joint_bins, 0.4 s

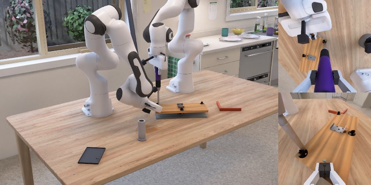R joints -33 24 49 160 109 44 -3, 332 -126 67, 8 88 -46, 100 -9 0, 2. L joints 58 -5 5 136 1 49 -43, 281 -76 265, 0 -1 -100, -97 26 0, 30. Camera 1762 -1279 768, -77 55 -31, 59 81 -2

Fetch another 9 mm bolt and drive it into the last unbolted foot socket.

128 128 128 128 128 128 128 0 128 129 128 129 128 126 128 0
